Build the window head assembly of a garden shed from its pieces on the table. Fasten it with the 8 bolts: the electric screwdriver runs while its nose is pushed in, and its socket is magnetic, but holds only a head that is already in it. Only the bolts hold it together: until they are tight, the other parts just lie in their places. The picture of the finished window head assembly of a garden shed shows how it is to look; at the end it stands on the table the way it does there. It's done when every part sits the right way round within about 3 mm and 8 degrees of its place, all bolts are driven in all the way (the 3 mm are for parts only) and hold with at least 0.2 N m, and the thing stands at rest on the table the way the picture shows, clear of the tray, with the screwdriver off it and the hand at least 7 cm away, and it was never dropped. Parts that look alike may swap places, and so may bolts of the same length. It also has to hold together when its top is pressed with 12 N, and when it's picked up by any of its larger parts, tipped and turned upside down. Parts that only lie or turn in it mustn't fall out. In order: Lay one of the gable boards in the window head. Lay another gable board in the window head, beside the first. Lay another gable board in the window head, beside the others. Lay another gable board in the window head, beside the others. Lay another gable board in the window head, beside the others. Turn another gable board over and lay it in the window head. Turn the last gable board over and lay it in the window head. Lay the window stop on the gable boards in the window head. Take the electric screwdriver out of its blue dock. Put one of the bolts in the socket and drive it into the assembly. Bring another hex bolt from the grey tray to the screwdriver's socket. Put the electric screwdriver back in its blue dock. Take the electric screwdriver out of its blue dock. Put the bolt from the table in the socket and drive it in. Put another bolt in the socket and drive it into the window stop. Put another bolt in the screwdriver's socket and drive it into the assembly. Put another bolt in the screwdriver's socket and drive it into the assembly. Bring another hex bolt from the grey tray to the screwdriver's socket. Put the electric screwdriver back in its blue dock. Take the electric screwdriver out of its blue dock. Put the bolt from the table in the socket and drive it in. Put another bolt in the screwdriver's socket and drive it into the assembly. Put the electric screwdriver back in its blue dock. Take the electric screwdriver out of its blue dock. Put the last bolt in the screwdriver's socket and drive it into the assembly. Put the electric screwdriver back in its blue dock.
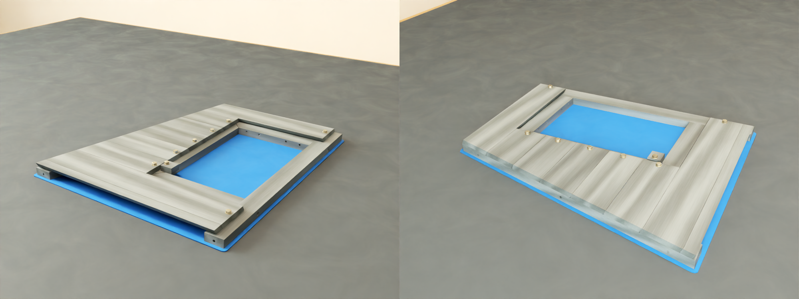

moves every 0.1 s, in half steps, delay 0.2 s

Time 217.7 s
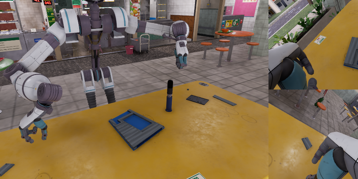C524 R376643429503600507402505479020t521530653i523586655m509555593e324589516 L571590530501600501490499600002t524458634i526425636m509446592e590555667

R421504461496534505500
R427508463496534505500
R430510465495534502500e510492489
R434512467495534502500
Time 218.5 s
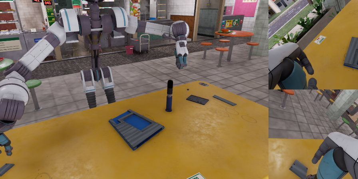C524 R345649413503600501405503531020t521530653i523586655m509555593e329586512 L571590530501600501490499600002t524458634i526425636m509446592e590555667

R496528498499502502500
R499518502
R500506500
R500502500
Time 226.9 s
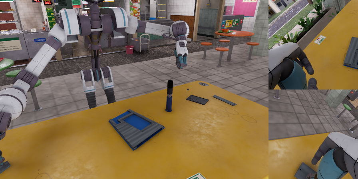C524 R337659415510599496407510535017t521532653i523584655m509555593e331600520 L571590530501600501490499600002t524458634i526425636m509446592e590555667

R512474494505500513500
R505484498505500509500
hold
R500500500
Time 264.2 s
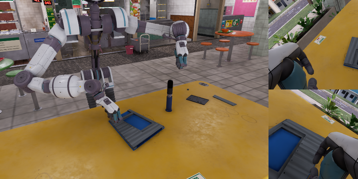C524 R468658489510599508570498429002t524542633i527575635m509554593e330604524 L571590530501600501490499600007t524461637i525421641m509446592e590555667

Lt499546512i497456508
Lt499536502
Lt497520498i501489497
Lt498508498
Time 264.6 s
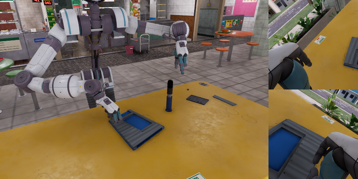C524 R468658489510599508570498429002t524542633i527575635m509554593e330604524 L571590530501600501490499600079t523509653i521375654m509446592e590555667

Li500496499
hold
Lt500498501i500502501
L504502502t500495501i500507501
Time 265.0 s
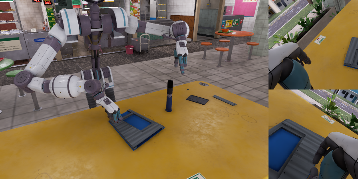C524 R468658489510599508570498429002t524542633i527575635m509554593e330604524 L571590530501600501490499600085t522514652i522371653m509446592e590555667

L509506504500496500500t500491501i500510501
L523512508500488500500t500489501i500509500
L535518514500480500500t500488501i500508499
L550526521500472500500i500508499
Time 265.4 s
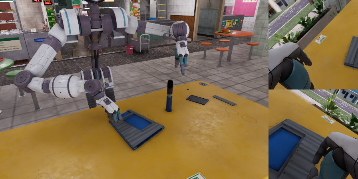C524 R468659489510599508570498429002t524542633i527575635m509554593e330604524 L574592531501600501486499599071t522506653i522383655m509446592e590555668

L561534525498468499500i500509500
L567536527499464497500t500499498i500510500
L570536529501464498500t500496499i500511500
L570534529500464500500t500492499i500511500
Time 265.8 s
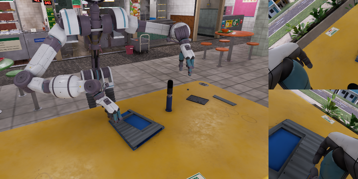C524 R468658489510599508570498429002t524542633i527575635m509554593e330604524 L588599537501600500460500592056t522497654i522396655m509446592e589552675

L570532531501464498500t499490500i500511500
L569534532501464498500t499489500i500511500
L569536532499464497500t500489500i501510500
L572536530499464497500t500489500i500505500
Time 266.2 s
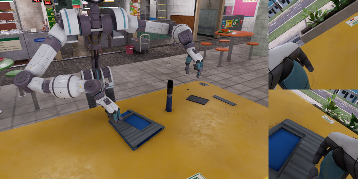C524 R468658489510599508570498429002t524542633i527575635m509554593e330604524 L602606543500600501440500580040t521487653i522408655m509446592e588550680

L573534528501466498500t500490500i500503500
L576534527501466498500t500490500
L575534529501464498500t501496499i501508499
L573536528501464498500t502485497i503519496m500500497e501508494
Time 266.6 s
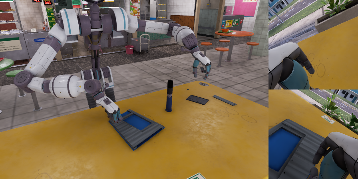C524 R468658489510599508570498429002t524542633i527575635m509554593e330604524 L618613549501600500421500561024t521474653i522413655m509446592e588550681

L573534528501464498500t502476494i504527492m500501496
L573534528499464497500t501481496i502516495m500500496
L573536528501464498500t499509503i498483504m500500503
L571538527501466498500i496477506m500500503
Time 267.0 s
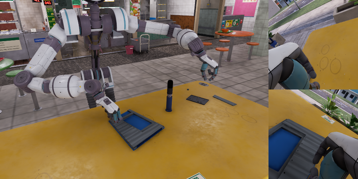C524 R468658489510599508570498429002t524542633i527575635m509554593e330604524 L636622557501600500406501534000t523454649i526436649m509446588e588553679

L569538526501464498500t499514503m500500503
L569538526501464498500m500499501
L567538523501464498500
L564538524501464498500m500500501
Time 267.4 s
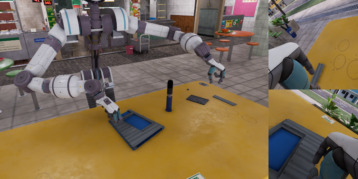C524 R468658489510599508570498429002t524542633i527575635m509554593e330604524 L652630563501600501400501508019t522469653i522414655m509446592e588559675

L560538524501464498500
L556536522502462496500e497528459
L551536519502462496500
L546536515501462498500
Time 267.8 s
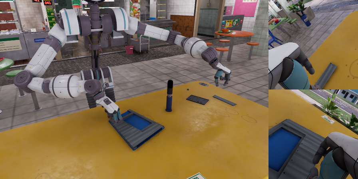C524 R468658489510599508570498429002t524542633i527575635m509554593e330604524 L663637567501600501401501484019t522470653i522414655m509446593e587566667

L541540512501464498500
L536542513501464498500
L532544513501468498500
L519544507501478498500
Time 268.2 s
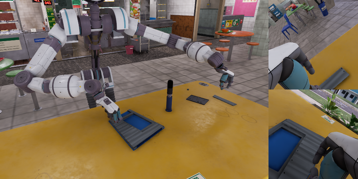C524 R468659489510599508570498429002t524542633i527575635m509554593e330604524 L673645571501600501410501457019t522470653i522414655m509446593e586573656

L508538502501490498500
L501526498
L499514497
hold
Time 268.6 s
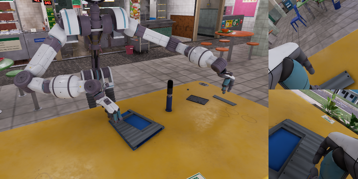C524 R469659489510599508570498429002t524542633i527575635m509554593e330604524 L676653572501600501415502448019t522470653i522414655m509446593e584578649

hold
L500500500
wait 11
L500504500
L500512500
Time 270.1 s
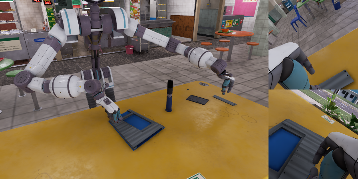C524 R468658489510599508570498429002t524542633i527575635m509554593e330604524 L676654572501600502415502448019t522470653i522414655m509446593e584578649

L501526498
L501540498
L498546499
L498544499500502500500
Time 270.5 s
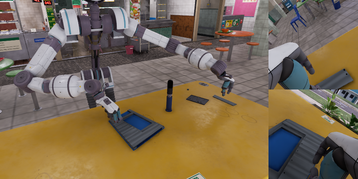C524 R468658489510599508570498429002t524542633i527575635m509554593e330604524 L676659572501600502415502448019t522470653i522414655m509446593e583580647

L500532500
L499520502
L499510502
hold
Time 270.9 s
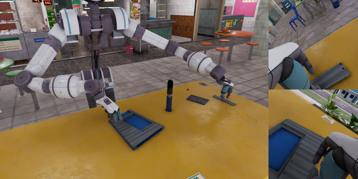C524 R468658489510599508570498429002t524542633i527575635m509554593e330604524 L676666572501600502414502449019t522470653i522414655m509446593e581583645

L500500500
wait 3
L500502500
L498506499
L498510499t499500501
L500510500
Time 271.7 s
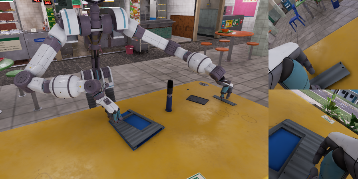C524 R468658489510599508570498429002t524542633i527575635m509554593e330604524 L676667572501600502414502449019t522470653i522414655m509446593e581584645

hold
Lt500502501
L500508500
L498508499t500503500
